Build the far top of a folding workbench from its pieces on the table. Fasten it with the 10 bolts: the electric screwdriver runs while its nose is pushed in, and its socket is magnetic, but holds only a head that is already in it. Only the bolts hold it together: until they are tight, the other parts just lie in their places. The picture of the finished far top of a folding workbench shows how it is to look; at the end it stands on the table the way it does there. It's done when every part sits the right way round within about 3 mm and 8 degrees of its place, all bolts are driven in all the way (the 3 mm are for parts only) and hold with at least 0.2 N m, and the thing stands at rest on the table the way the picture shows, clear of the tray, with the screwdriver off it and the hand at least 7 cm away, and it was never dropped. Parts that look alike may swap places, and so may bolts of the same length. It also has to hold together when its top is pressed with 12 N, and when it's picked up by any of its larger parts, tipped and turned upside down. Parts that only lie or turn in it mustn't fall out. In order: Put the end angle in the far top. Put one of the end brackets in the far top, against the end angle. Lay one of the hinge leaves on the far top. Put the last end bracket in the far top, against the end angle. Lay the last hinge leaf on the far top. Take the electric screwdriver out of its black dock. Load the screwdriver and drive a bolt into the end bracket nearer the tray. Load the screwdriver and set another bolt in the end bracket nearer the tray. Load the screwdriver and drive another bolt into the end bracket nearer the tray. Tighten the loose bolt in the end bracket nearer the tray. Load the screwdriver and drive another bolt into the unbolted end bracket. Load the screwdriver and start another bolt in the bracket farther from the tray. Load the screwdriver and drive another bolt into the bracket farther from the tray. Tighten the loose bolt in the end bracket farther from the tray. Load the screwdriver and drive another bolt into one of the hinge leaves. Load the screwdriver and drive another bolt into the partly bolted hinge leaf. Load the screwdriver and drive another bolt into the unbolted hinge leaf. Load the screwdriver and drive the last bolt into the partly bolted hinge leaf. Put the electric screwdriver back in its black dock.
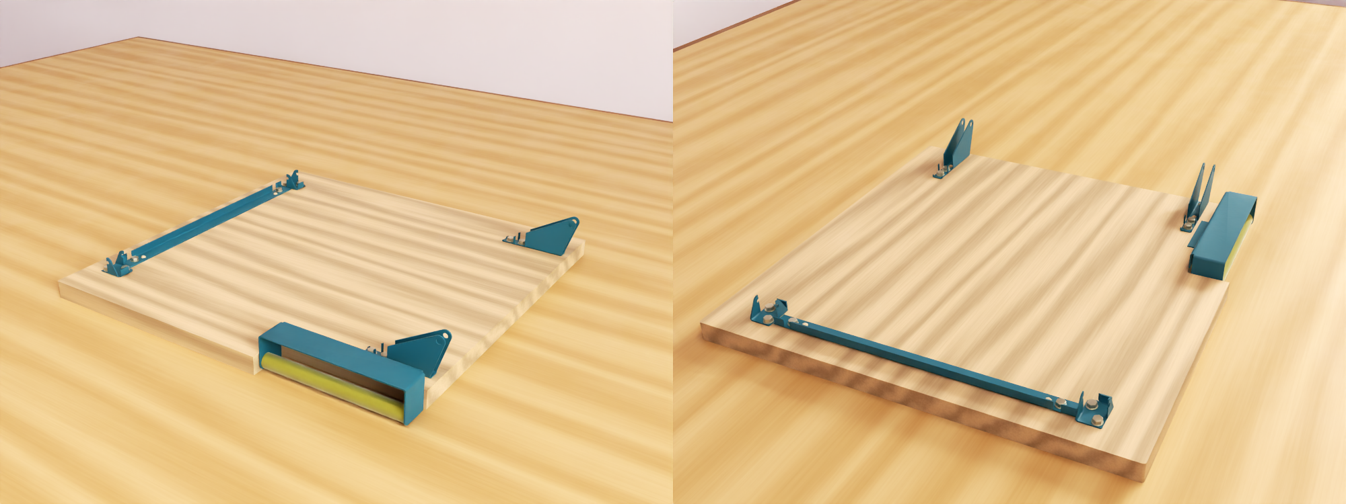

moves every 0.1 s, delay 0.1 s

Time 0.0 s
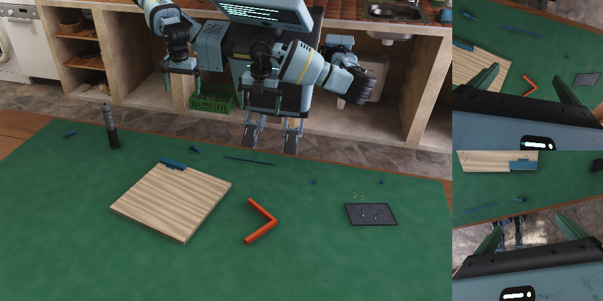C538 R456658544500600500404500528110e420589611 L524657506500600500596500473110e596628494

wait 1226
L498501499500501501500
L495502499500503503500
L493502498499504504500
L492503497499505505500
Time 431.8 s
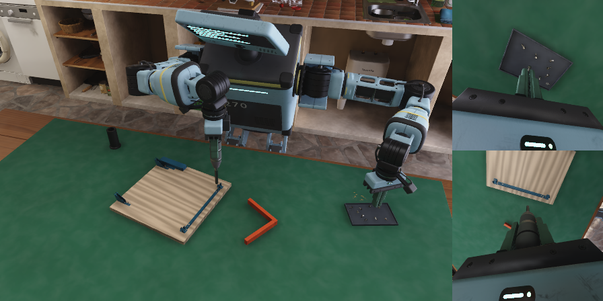C538 R488665460499600501501499600035e430627507 L619716454501600500403501475002e660652519

R500499499500497500500 L499491500500501501500
R500499499500495500500 L493490501500503502500
R500499499500493500500 L485491501501507505500
R500499499500491500500 L471493500502514509500
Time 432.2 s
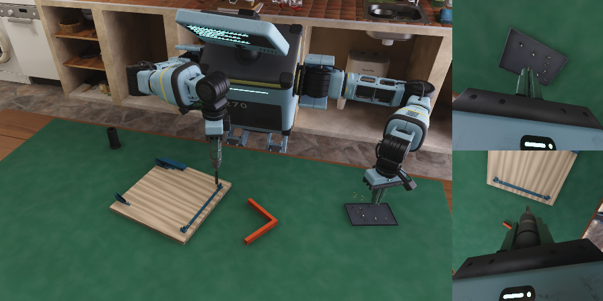C538 R488665459499600501494499600035e431627507 L616712454497600501402497480002e659652518

R500499498500489500500 L459496500502520513500
R500499499499489500500 L451498502501524516500
R500500500499491500500 L446499503499526519500
R500499500500492500500 L444500502497526520500
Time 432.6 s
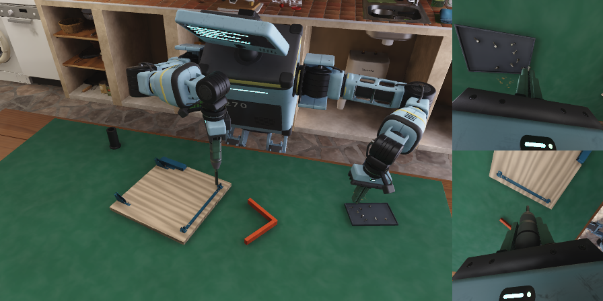C538 R488665459499600500480500598035e431628506 L598711454479598506403478510002e657651513

R500499499500494500500 L444500500496526520500e488495478
R500499499500496500500 L444499500494525521500
R499499500500497499500 L445498501493524521500
Re500498502 L446497503491523522500e487503480
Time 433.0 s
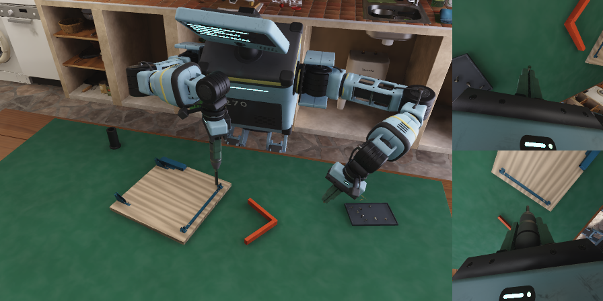C538 R488665458500600500471500596035e431628506 L570710455451586514429452551002e651650501

R500498500500500500500 L446495503489522522500
L447495503488521523500
L446496503487520523500
L446497503485518523500
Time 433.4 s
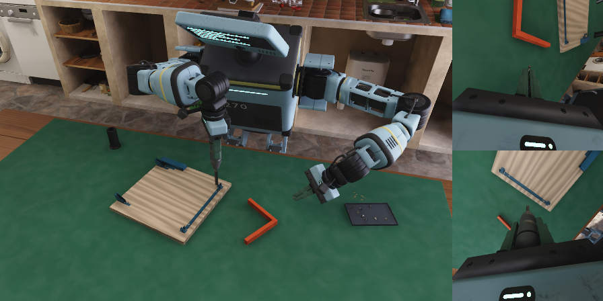C538 R488665458500600500471500596035e431627507 L550709456432571519464445575002e646652494

L445495503484517524500
L446494501483515524500
L447495500482514524500
L447494500481512525500e472531485
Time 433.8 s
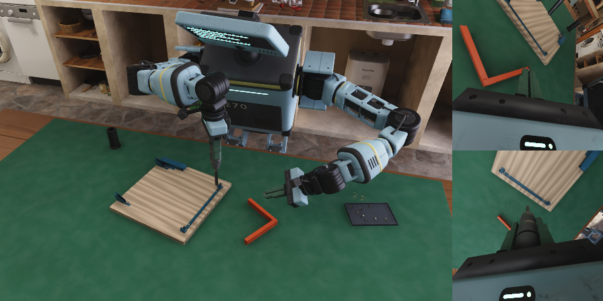C538 R488665458500600500471500596035e431627507 L526706457417550524503460592002e636660485

L447494501481510525500
L450497500482508522500
L455501501486505517500
L463502504491502511500
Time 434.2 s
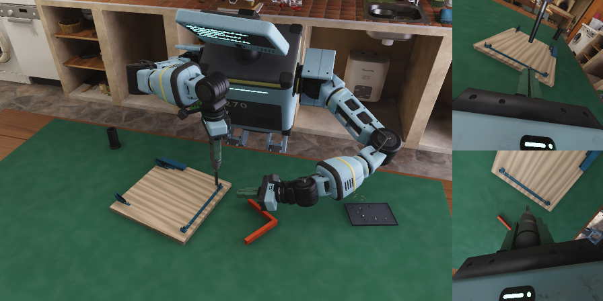C538 R488665458500600500471500596035e431626507 L503705457407526527526492596002e622675479

L471503507496501505500
L481503507
L489503504
L495502502
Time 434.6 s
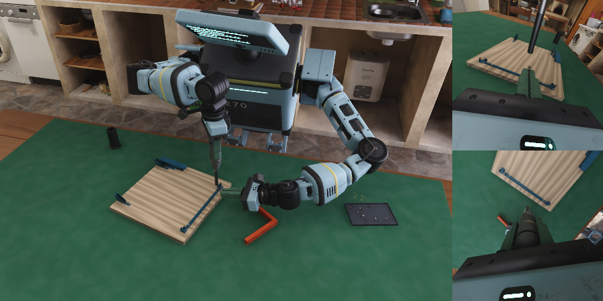C538 R488665458500600500471500596035e431626507 L492706459406521527527499596002e613682477

hold
hold
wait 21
R501500500
R502501501
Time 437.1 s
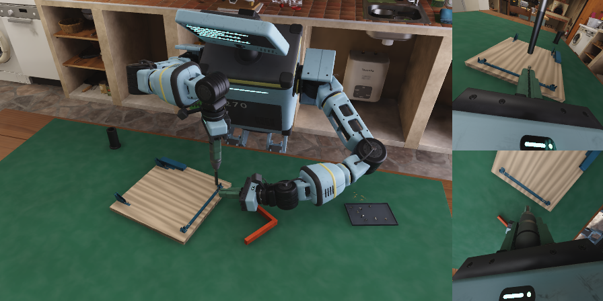C538 R488665458500600500471500596035e431626507 L491706459406521527527499596002e612683476

R503503501500501500500
R503504501500502500500
R503506501500502500500
R503508502500502500500
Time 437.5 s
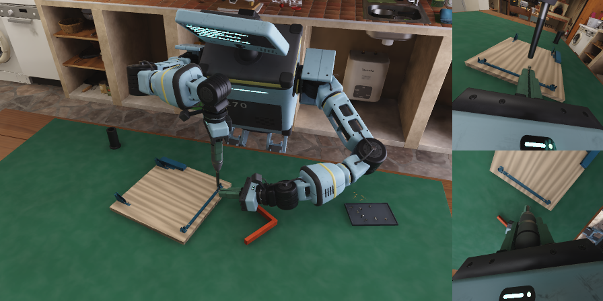C538 R489667459500600500473500596035e431627507 L491706459406521527527499596002e612683476

R503508502
R502506501 L500499500
R501503500
R500502501
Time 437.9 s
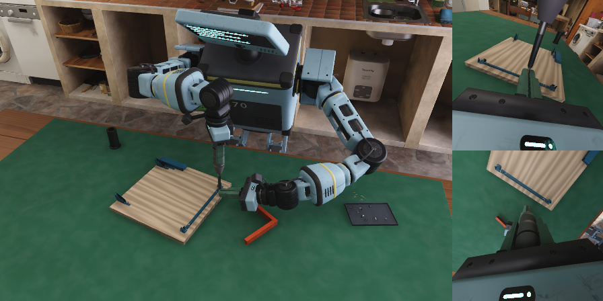C538 R490670459500600500474500597035e431629506 L491706459406521527528499596002e612683476

hold
hold
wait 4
L500499500500499501500
Le501497499
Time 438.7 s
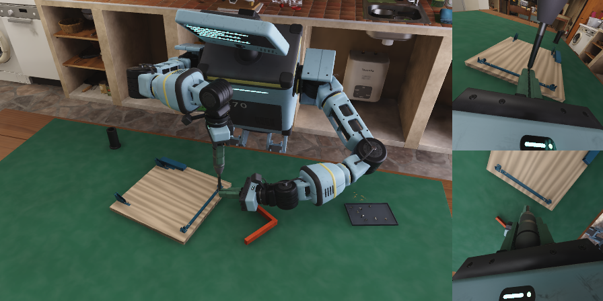C538 R490671459500600500474500597035e431629506 L491706459406522527528499596002e612682476

hold
hold
hold
R500500500501496500500
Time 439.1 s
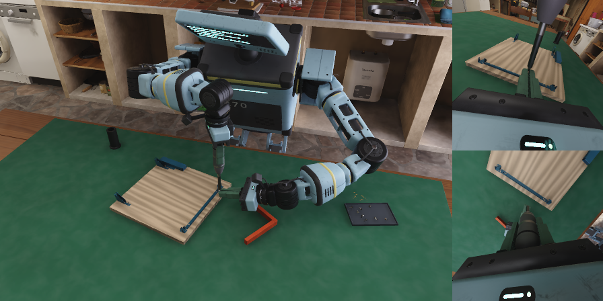C538 R490671459500600500474500597035e431629506 L491706459406521526527499596002e612682476

R500500500501494500500
R500499501500500500500
R500499501500506500500
R500500501501509500500
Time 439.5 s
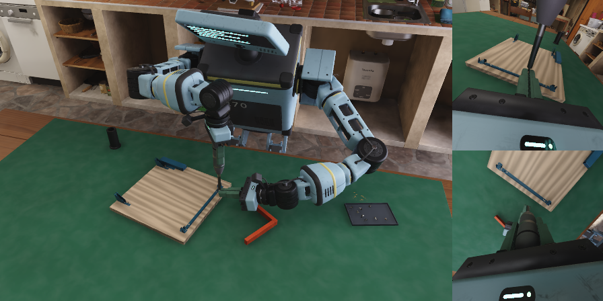C538 R490671459500600500471500596035e431629506 L491706459406521526527499596002e612682476

R500500500501507500500
R500499500500500500500
R500499501500495500500
hold
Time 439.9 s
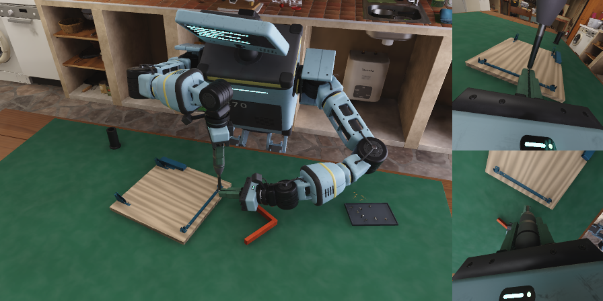C538 R490671459500600500478500598035e431629506 L491706459406521526527499596002e612682476

hold
R500500500501499500500
hold
hold
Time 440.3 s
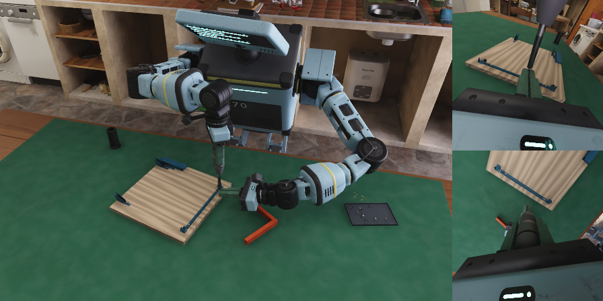C538 R490671459500600500475500597035e430629506 L491706459406521526527499596002e612682476

Re501511497
hold
hold
hold
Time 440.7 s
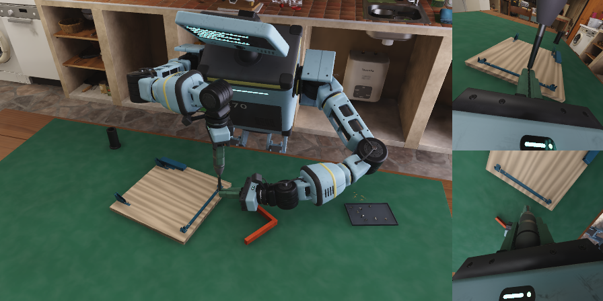C538 R490671459500600500475500597035e431632505 L491706460406521526527499596002e612682476

R500499501
hold
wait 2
L500500500500500500514
L500500500500500500507
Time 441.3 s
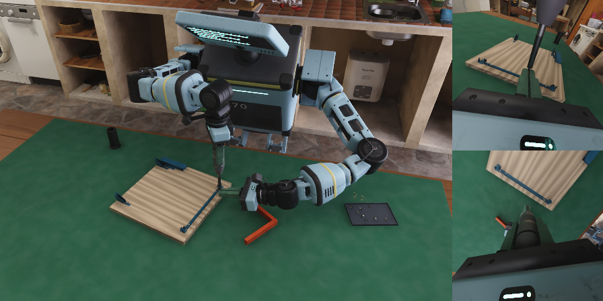C538 R490671459500600500475500597035e431632505 L491706459406521526527499596002e612682476

hold
hold
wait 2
R500497500
R500493500
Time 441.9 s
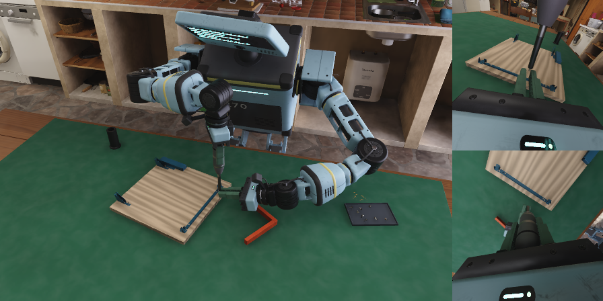C538 R490671460500600500475500597035e431632505 L491706459406521526527499596008e612682476

R500491500
R500491500e501492502
R500493500
R500496500
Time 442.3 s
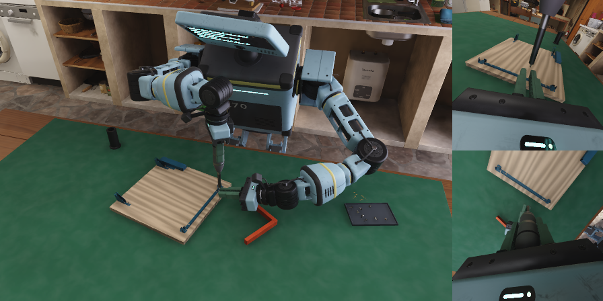C538 R490668459500600500475500597035e431630506 L491706459406521526527499596008e612682476

hold
hold
hold
hold
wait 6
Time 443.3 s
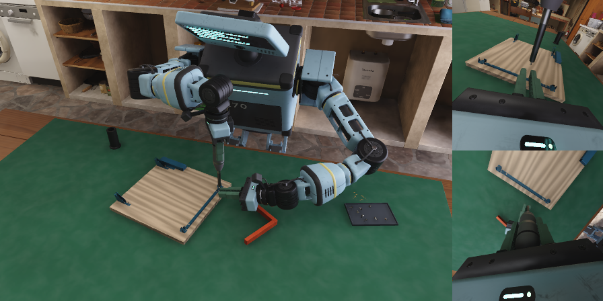C538 R490667459500600500475500597035e431629506 L491706459406521526527499596008e612682476

hold
hold
hold
hold
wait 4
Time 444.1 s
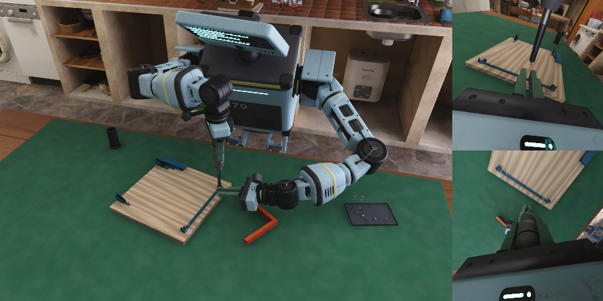C538 R490667459500600500475500597035e431629506 L491706459406521526527499596008e612682476

hold
hold
hold
hold
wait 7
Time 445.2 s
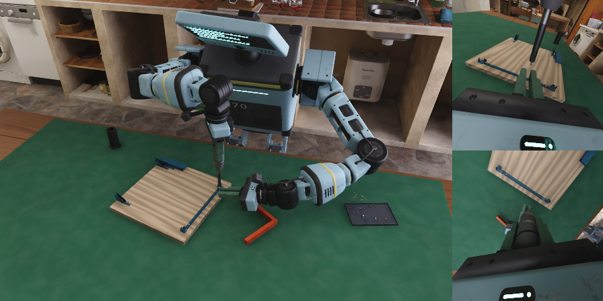C538 R490667459500600500475500597035e431629506 L491706459406521526527499596008e612682476

hold
hold
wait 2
L500500500500500500492
R500500502500501500500 L498501501499501498500
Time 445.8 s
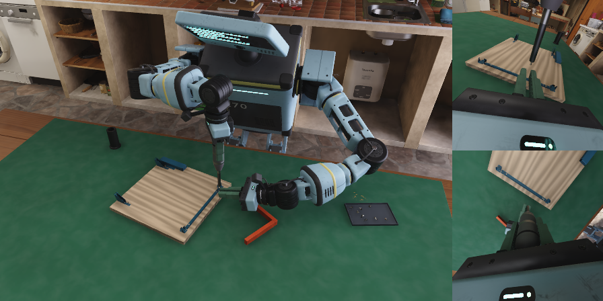C538 R490667459500600500475500597035e431629506 L491706459406521526527499596008e612682476

R500501506500503500500 L494501502497502496500
R499505512500506500500 L486503504494505492500
R497509519500509500500 L479506505492508488500
R496512527500512500500e481501508 L471508507490511484500
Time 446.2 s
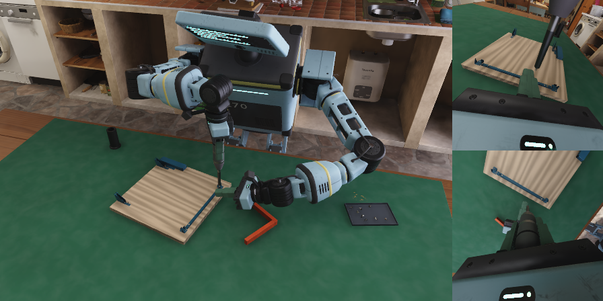C538 R490669463500600500481500598035e429630507 L487707461410531530533503595000e608678473

R496514533500514500500 L466509507488515481500
R496515532500514500500 L464508508487517480500
R496514527501512500500 L466509508489518480500
R497512520501509500500 L470508507491517483500
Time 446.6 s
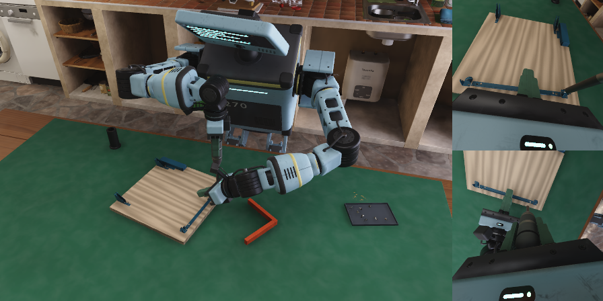C538 R488677478499600500504500600035e419632511 L470712464435563542558505581000e577662464

R499512513500506500500 L476508507494514487500
R500510507500504500500 L483509505497510491500
R500507503 L490511502498506495500
R500503500 L495510500499503498500
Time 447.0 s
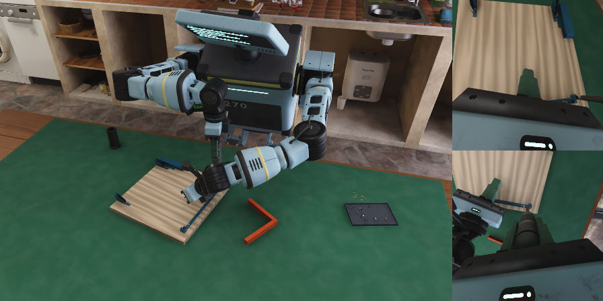C538 R488681482499600500510500599035e417634511 L462715466452574548571500571000e561659467

L499508500
L501506500
L500504500
hold
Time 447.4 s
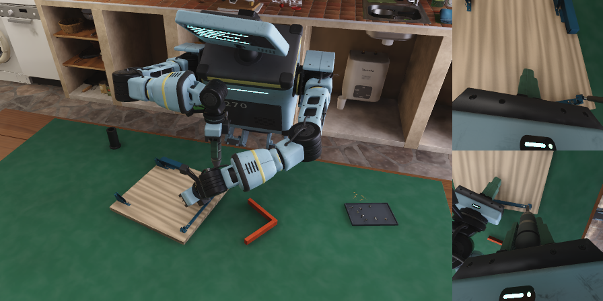C538 R488682482499600500510500599035e417634511 L462718466454574548572500570000e557661468

L499502500
L500502500
L501502500
L500502500
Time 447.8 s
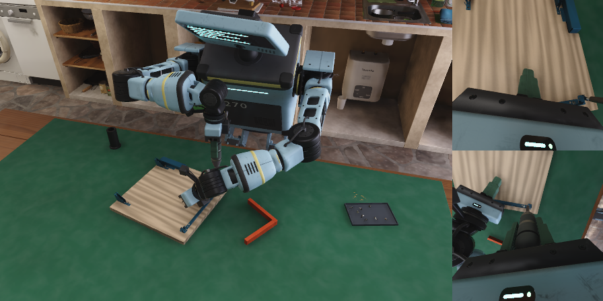C538 R488682481499600500510500599035e417634511 L461719466453574548572500570000e557662468

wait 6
L500502500
L500503500
hold
L500504500
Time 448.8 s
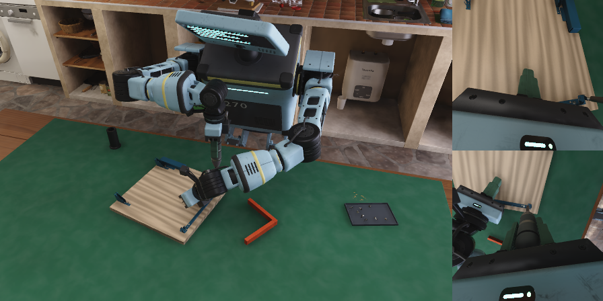C538 R488682482499600500510500599035e417634511 L461719466453574548572500570000e557662468

hold
hold
hold
hold
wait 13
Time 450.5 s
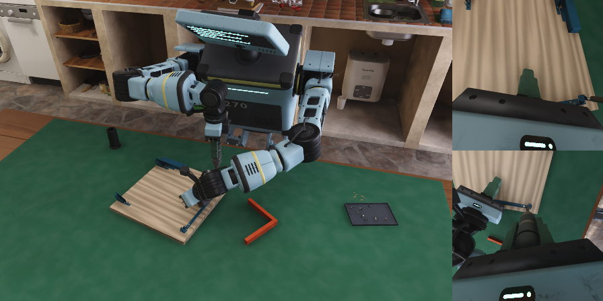C538 R488682482499600500510500599035e417634511 L461719466453574548572500570000e557662468

hold
hold
hold
hold
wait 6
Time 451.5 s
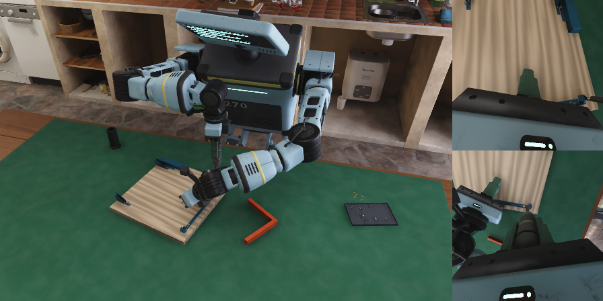C538 R488682482499600500510500599035e417634511 L461719466453574548572500570000e557662468

hold
hold
hold
hold
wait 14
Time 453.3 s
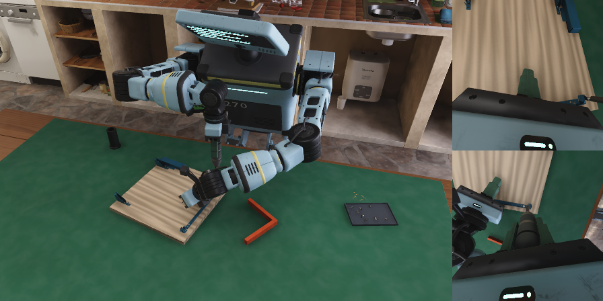C538 R488682482499600500510500599035e417634511 L461719466453574548572500570000e557662468

hold
hold
hold
hold
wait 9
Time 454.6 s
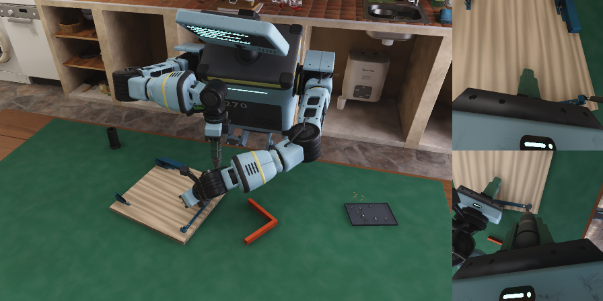C538 R488682482499600500510500599035e417634511 L461719466453574548572500570000e557662468

hold
hold
hold
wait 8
R500500500
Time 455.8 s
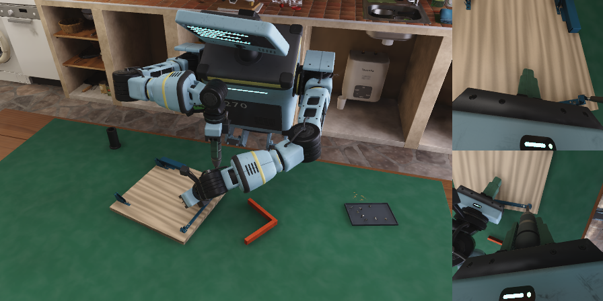C538 R488682482499600500510500599035e417634511 L461719466453574548572500570000e557662468

R501501501
R502503502
R502505502
R501507501
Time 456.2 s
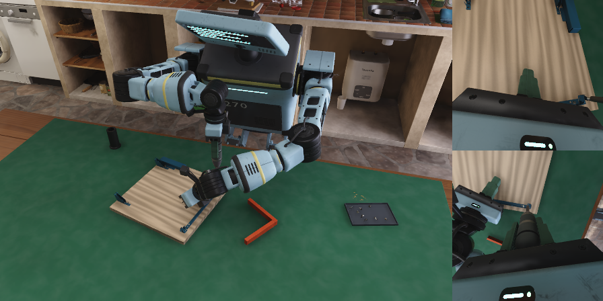C538 R488683482499600500510500599035e417635511 L461719466453574548572500570000e557662468

R500508501
R500508500
R500506500
R500504499
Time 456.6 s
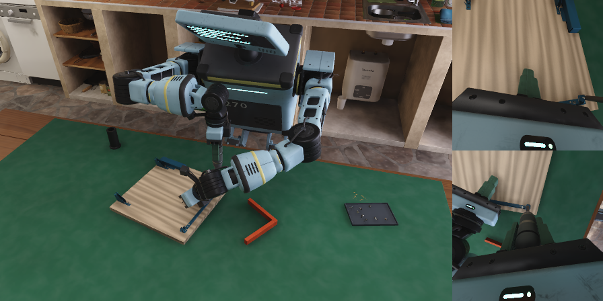C538 R488686483499600500510500599035e417636511 L461719466453574548572500570000e557662468

hold
R501500499
hold
hold
